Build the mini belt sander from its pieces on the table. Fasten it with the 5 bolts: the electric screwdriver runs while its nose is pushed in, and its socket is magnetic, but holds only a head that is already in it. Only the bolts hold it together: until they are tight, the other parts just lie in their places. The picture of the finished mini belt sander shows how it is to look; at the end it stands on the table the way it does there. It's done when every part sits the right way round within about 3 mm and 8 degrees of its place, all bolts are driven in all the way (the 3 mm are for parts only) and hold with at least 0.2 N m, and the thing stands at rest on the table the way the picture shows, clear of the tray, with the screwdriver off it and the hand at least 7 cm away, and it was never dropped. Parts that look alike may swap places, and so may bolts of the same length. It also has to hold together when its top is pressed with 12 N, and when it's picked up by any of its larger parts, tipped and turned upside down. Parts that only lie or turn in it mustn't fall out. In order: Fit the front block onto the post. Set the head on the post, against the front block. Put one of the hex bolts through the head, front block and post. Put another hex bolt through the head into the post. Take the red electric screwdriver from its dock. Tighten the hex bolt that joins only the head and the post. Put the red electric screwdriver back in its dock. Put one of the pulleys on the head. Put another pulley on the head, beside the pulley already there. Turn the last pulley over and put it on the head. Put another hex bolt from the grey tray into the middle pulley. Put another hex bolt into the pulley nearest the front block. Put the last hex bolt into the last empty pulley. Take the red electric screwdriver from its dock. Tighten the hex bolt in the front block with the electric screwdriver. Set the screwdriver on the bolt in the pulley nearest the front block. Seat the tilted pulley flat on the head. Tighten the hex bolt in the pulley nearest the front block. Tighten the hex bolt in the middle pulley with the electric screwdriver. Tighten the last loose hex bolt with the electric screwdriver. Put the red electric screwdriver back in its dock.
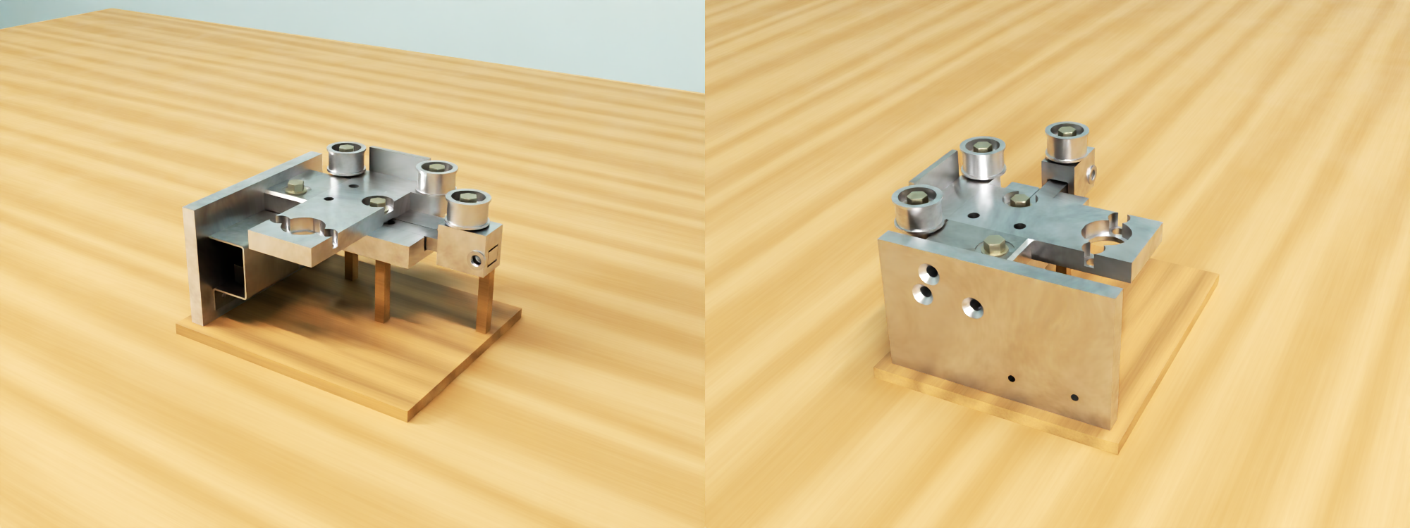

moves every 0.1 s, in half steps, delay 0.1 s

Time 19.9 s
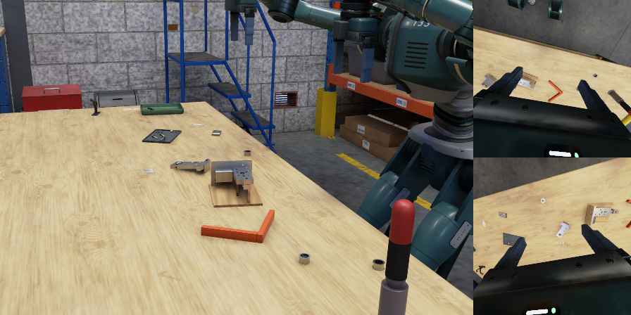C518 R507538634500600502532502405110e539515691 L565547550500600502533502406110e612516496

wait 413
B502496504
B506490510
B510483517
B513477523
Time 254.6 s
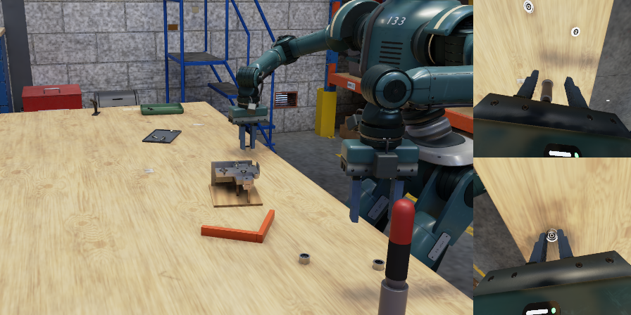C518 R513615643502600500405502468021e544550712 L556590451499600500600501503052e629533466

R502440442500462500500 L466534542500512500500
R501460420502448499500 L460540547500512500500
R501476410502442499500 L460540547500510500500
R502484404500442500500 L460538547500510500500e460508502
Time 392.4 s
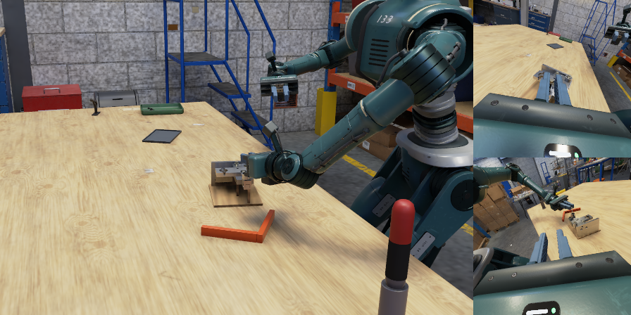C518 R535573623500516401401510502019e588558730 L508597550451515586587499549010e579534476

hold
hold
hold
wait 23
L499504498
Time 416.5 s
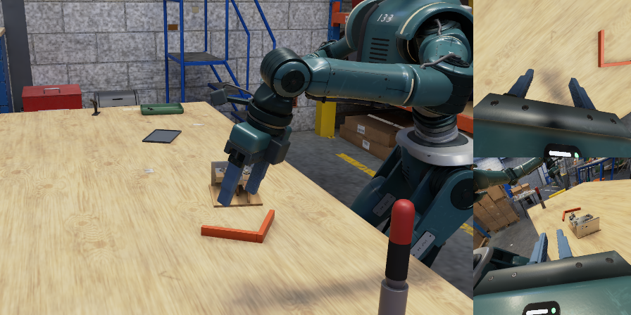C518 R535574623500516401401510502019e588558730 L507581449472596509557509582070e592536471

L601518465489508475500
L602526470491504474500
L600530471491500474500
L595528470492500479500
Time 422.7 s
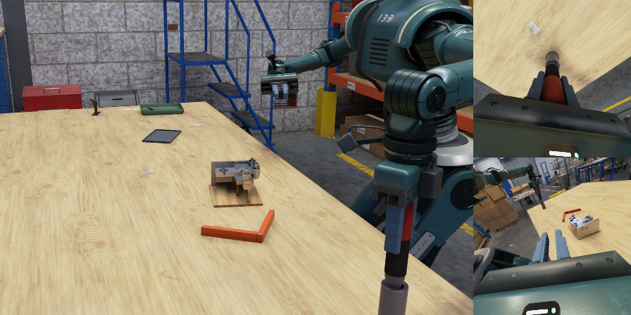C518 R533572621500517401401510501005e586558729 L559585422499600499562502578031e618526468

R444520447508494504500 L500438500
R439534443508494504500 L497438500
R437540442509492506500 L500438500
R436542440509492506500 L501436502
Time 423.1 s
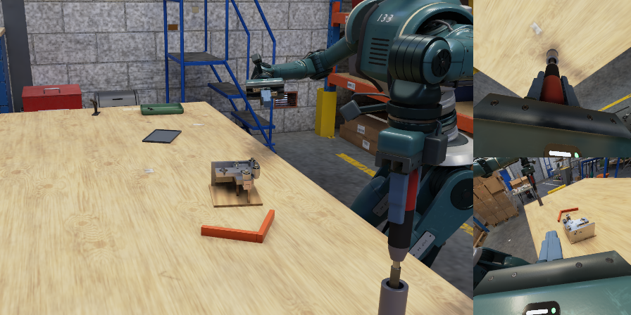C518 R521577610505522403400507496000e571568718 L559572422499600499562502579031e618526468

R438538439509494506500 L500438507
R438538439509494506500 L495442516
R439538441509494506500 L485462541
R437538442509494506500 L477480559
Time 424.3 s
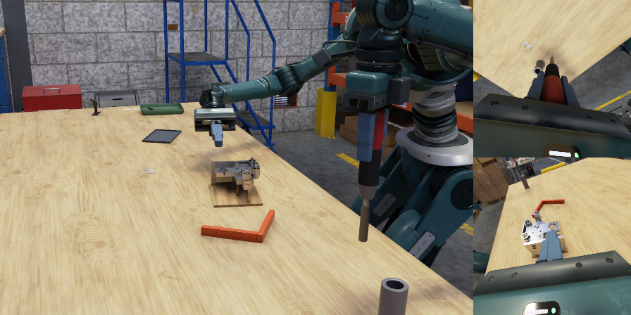C518 R492595581514537408401501485000e543572679 L552560443499600499562502579031e620525469

hold
hold
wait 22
L500498503
L495498514
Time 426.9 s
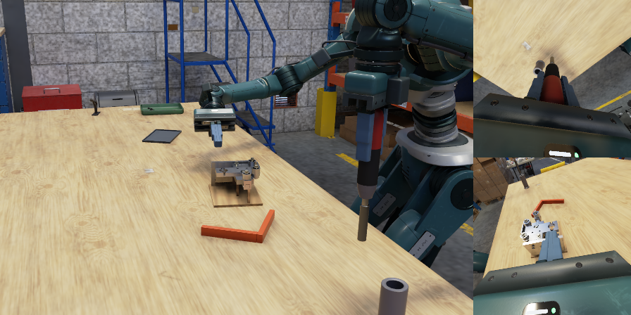C518 R492595581514537408401500485000e543572679 L552560443499600499562502579031e619525469

L491498529
L482498553
L473498572
L467500586
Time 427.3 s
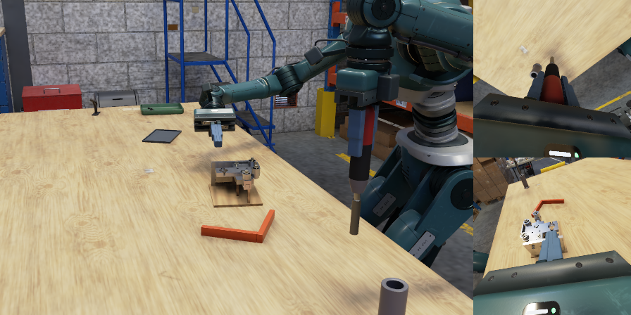C518 R492595581514537408401500485000e543572679 L548560453499600499562502579031e619525468

L465502590
L463502592
L463500592
L461498593
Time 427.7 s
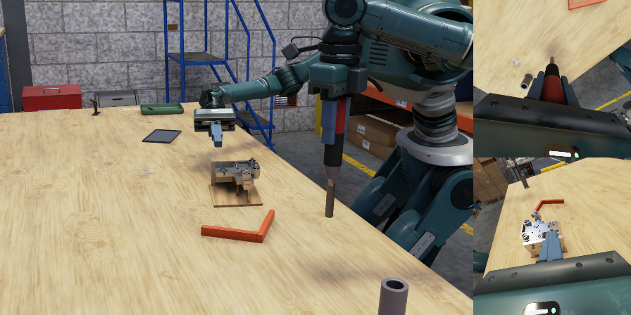C518 R492595581514537408401500485000e543572679 L542560469499600499562502579031e614527468

L463496592e445518503
L464496593
L464498593e437516509
Re496504505 L464502593
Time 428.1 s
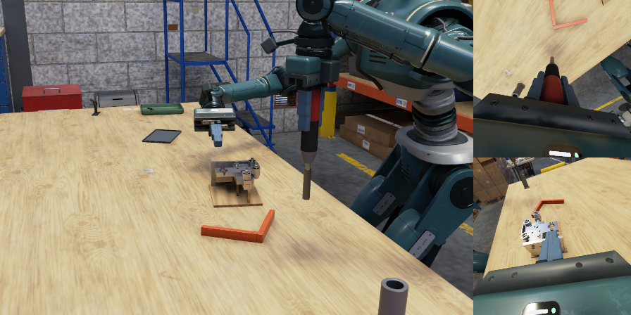C518 R492595581514537408401500485000e544572678 L533560491499600499562502579031e599533469

L463498592e429514518
Re498502504 L465498590e431496518
L465496590e435478520
L466502592e435478523
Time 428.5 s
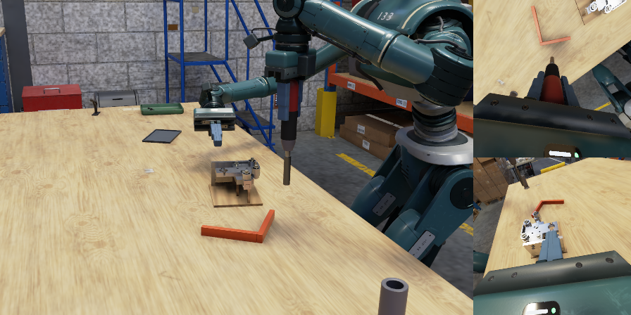C518 R492596581514537408401500485000e543572679 L526561510499600498562502579031e585533473

L465498595e434470529
Re500502500 L467500594e433470534
L465498595e432472540
L463500592
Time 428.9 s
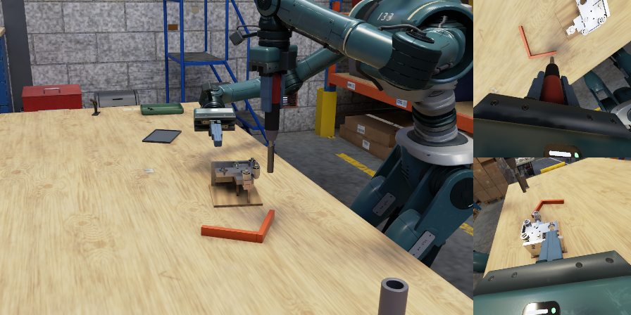C518 R492596581514537408401500485000e543572679 L519561530499600499562502579031e571527481

L463498592e433474551
L464502593
L464502593
L464500596
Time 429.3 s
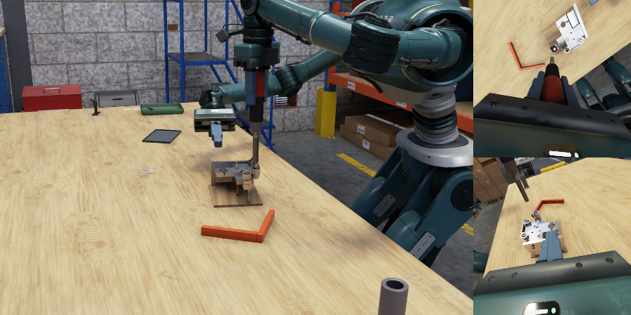C518 R492595581514537408401500485000e543573679 L512561547499600499562502579031e560524489

L465498595
L466496592
L468502585
L476516562
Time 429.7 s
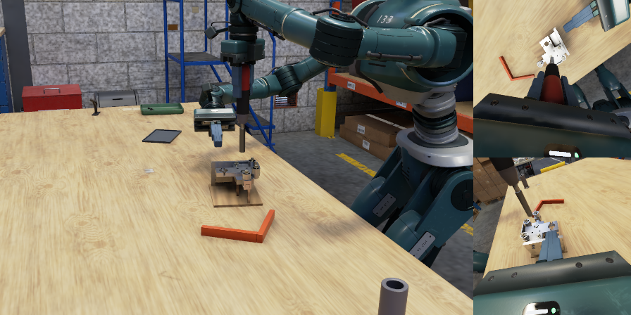C518 R492595581514537408401500485000e543572679 L504562568499600499562502579031e545523508

L486528538
L493528515
L500520503
L502510499
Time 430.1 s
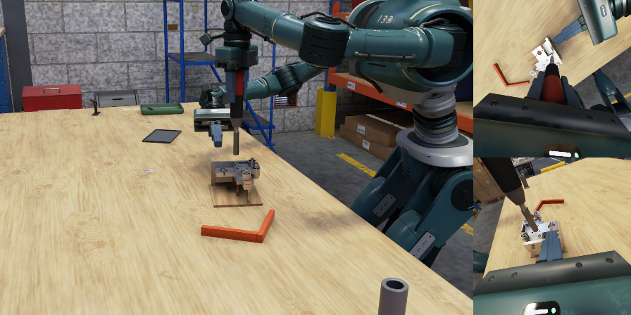C518 R492595581514537408401500485000e543573679 L502567573499600499562502579031e543525512

hold
hold
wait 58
R501504494
R501510484
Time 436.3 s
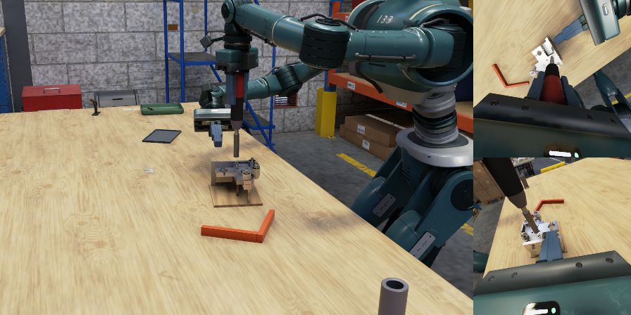C518 R492596581514537408401500485000e543573679 L502568573499600499562502579031e543526512

R504518475502500499500
R505524466
R503524470
R501522482
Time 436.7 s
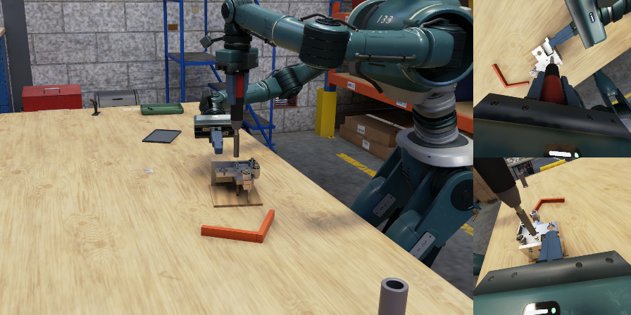C518 R492600575515537408401501485000e543574673 L502568573499600499562502579031e543526512

R501518494
R499514498
R498510501
R500508500
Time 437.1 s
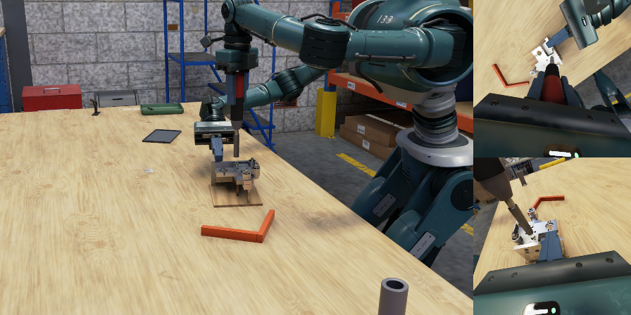C518 R492603574514537408401501485000e543575672 L502568573499600499562502579031e543526512

R500508500
hold
R501508502
hold
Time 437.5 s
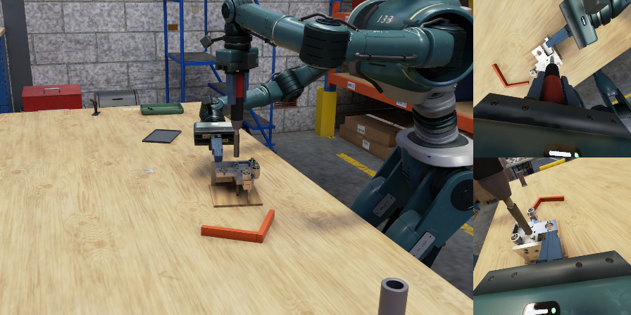C518 R492603574514536408401501485000e543575671 L502568573499600499562502579031e543526512

hold
hold
hold
hold
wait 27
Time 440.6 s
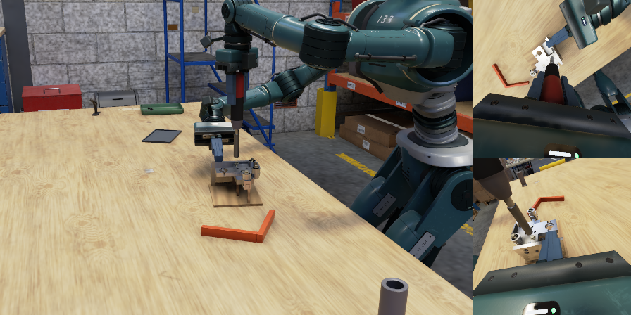C518 R492603574514536408401501485000e543575671 L502568573499600499562502579031e543526512

hold
hold
hold
hold
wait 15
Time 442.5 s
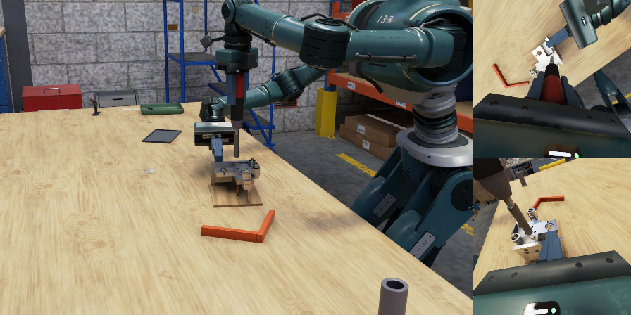C518 R492603574514536408401501485000e543575671 L502568573499600499562502579031e543526512

hold
hold
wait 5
L498500501
L497506500
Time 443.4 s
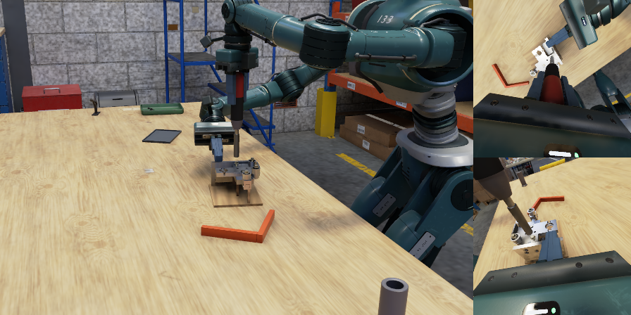C518 R492603574514536408401501485000e543575671 L502568573499600499562502579031e543526512

L499512498
L499514498
L500512500
L500512500
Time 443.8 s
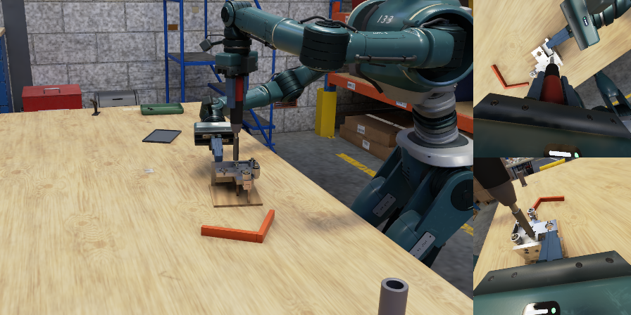C518 R492603574514536408401501485000e543575671 L502570573499600499562502579031e543527512

L500512500
L500516500
L500516500
L499514498
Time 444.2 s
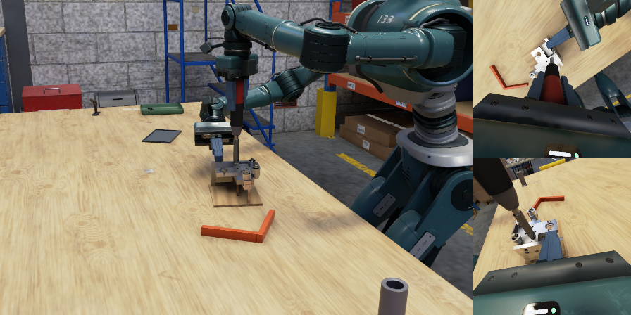C518 R492603574514536408401500485000e543575671 L502572573499600499562501578031e543528512

hold
L495514496
L496514501501500502500
L499516498
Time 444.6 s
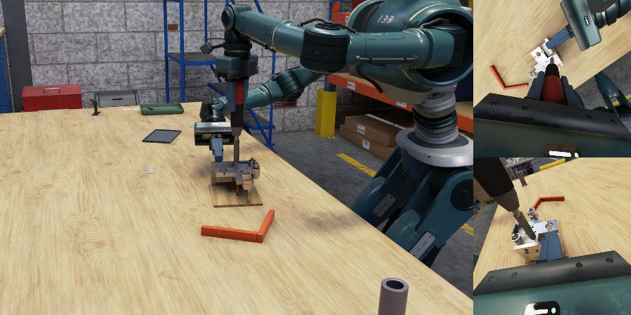C518 R492603574514536408401500485000e543575671 L502572573499600499562502579031e543528512

hold
L500512500
L500514500500500500500
hold
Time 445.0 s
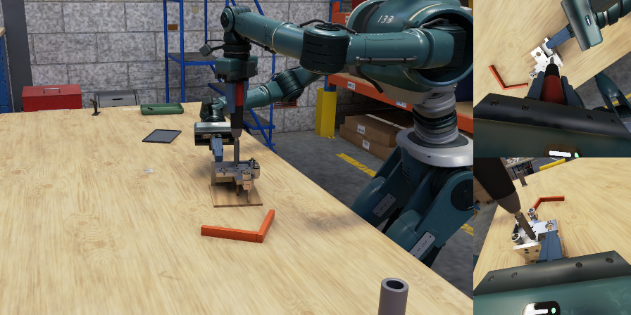C518 R492603574514536408401500485000e543575671 L502573573499600499562501579031e543528512

L500514500
L500516500
hold
L499516498
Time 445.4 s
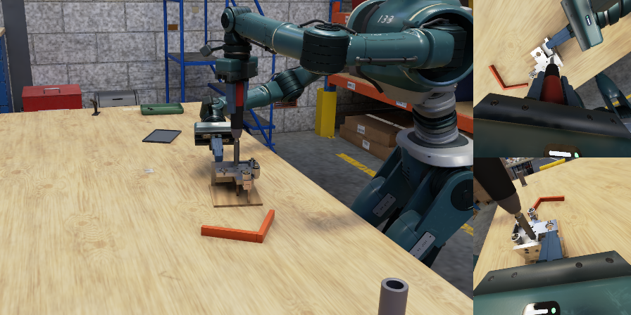C518 R492603574514536408401500485000e543575671 L502573573499600499562502579031e543528512

hold
L499516498
hold
L500516500
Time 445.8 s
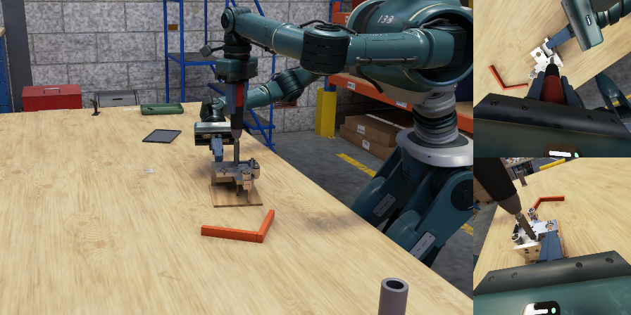C518 R492603574514536408401500485000e543575671 L502573573499600499562502579031e543528512

hold
L500518500
hold
hold
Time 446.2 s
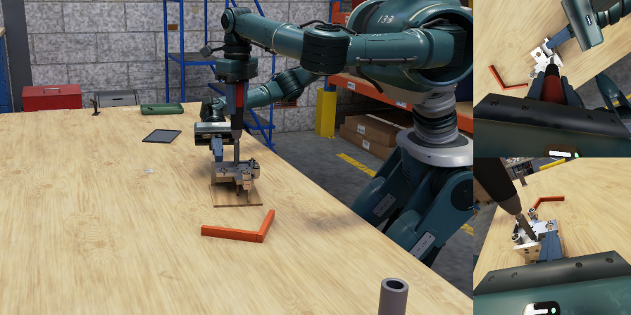C518 R492603574514536408401500485000e543575671 L502573573499600499562502579031e543528512

hold
hold
hold
hold
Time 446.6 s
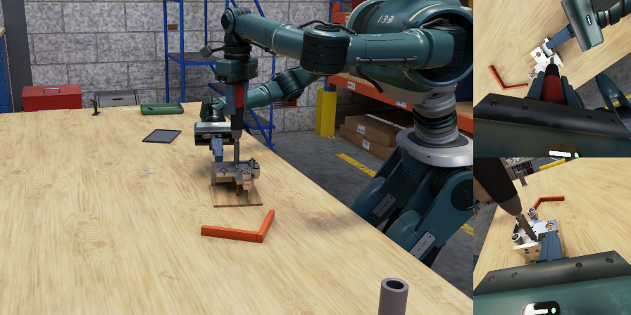C518 R492603574514536408401500485000e543575671 L502574573499600499562502579031e543529512

hold
hold
hold
Le500524500
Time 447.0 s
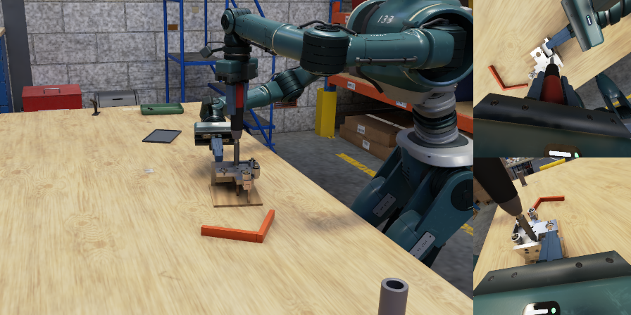C518 R492603574514536408401500485000e543575671 L502574573499600499562502579031e543529512

Re500494500 L499516498
Le502516499
hold
hold
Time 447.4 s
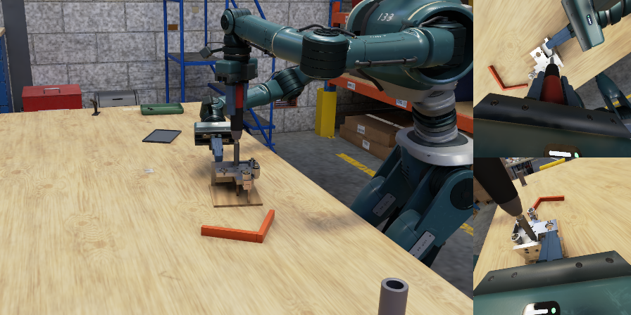C518 R492603574514537408401500485000e543574671 L502574573499600499562502579031e543531512

L500516500
hold
L500516500
hold
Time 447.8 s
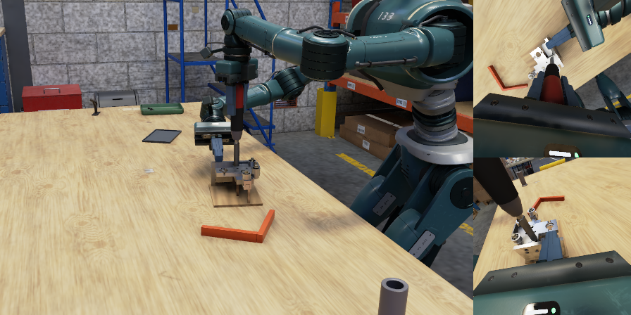C518 R492603574514536408401500485000e543574671 L502574573499600499562502579031e543531512

hold
L499516498
hold
L498516501
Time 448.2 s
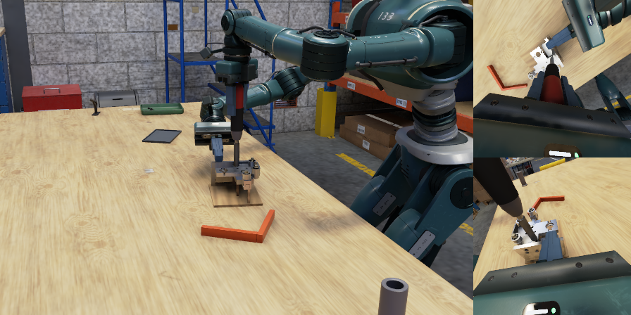C518 R492603574514536408401500485000e543574671 L502574573499600499561501579031e543531512

hold
hold
hold
hold
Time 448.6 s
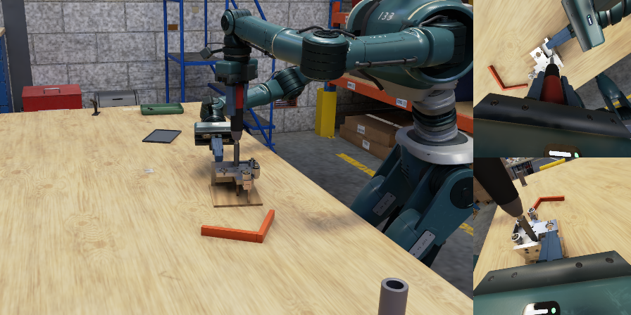C518 R492603574514536408401500485000e543574671 L502574573499600499562502579031e543531512

hold
L499512498
L499502498
L499486498
L500472500500498500500
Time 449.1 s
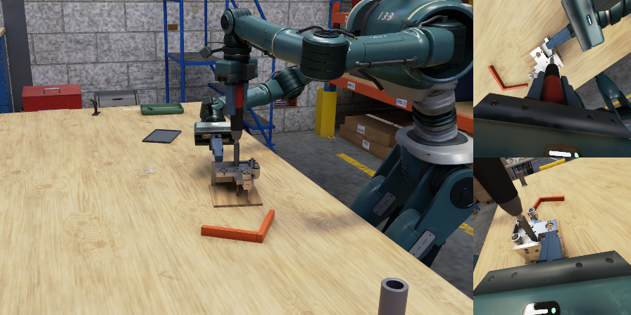C518 R492603574514536408401501485000e543574671 L502574573499600499562501579031e543531512

L506460501
L518454501
L533466501e508470484
Re500500500 L547482500e514470475
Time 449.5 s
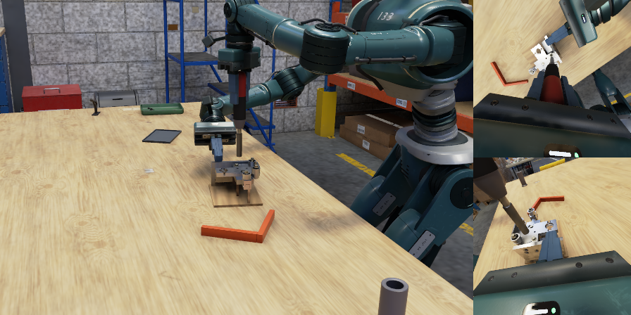C518 R492603574514536408401501485000e543574671 L505566573499600499561502579031e543528512

L547496500500502500500
L530510500
L510510500
hold
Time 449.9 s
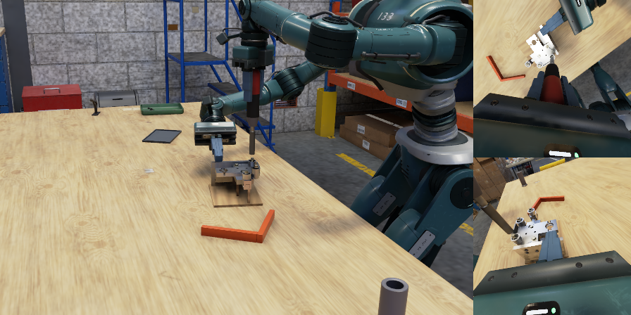C518 R492603574514536408401501485000e543574671 L512567573499600499562502579031e545525508

L500502500
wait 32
L500500500
L497506500
L497512500
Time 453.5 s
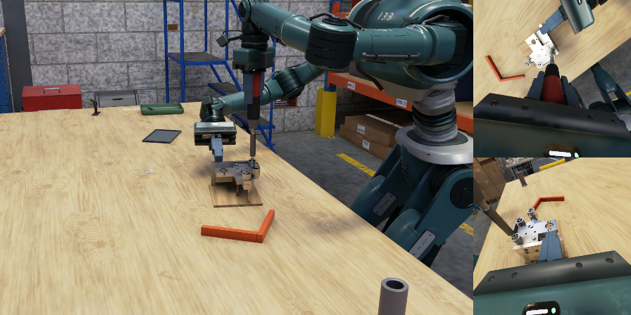C518 R492603574514536408401501485000e543574671 L513567573499600499562502579031e545525507

L497516500
L499514498
L497514500500500500500
hold
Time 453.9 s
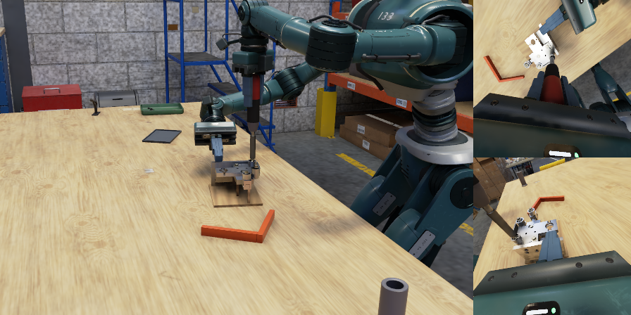C518 R492603574514536408401500485000e543574671 L512569573499600499562501579031e545526507

L500508500
L499504498
hold
hold
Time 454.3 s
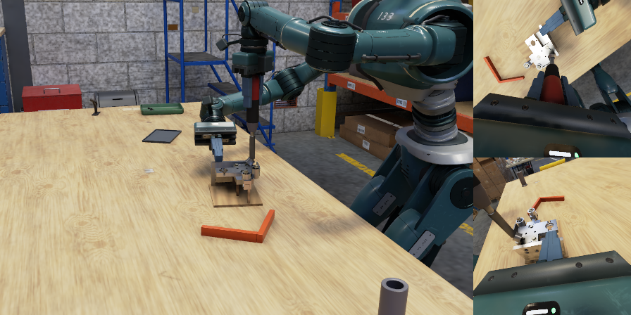C518 R492603574514536408401501485000e543574671 L512569573499600499562501579031e545526507

hold
hold
hold
hold
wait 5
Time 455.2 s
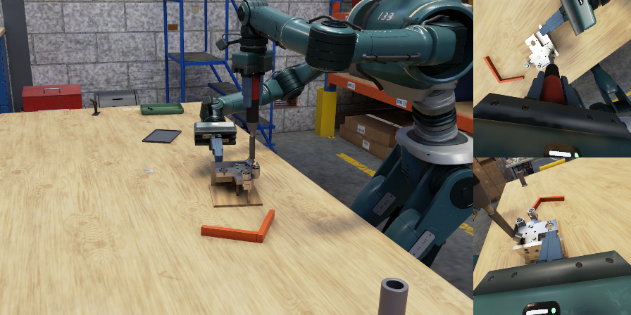C518 R492603574514536408401501485000e543574671 L512569573499600499562501579031e545526507

hold
hold
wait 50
L499508498
L498510501
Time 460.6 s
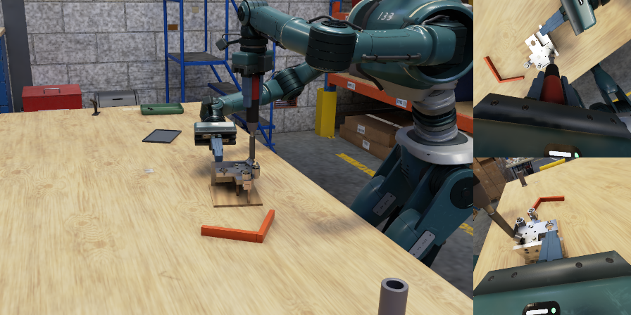C518 R492603574514536408401501485000e543574671 L512569573499600499562501579031e545526507

hold
L501508502
L503508500
L503508498
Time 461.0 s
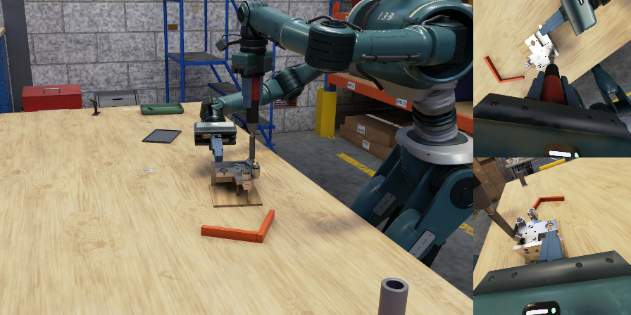C518 R492603574514536408401501485000e543574671 L512570573499600499562502579031e545526508

L502508496
L501508494
hold
L498508494
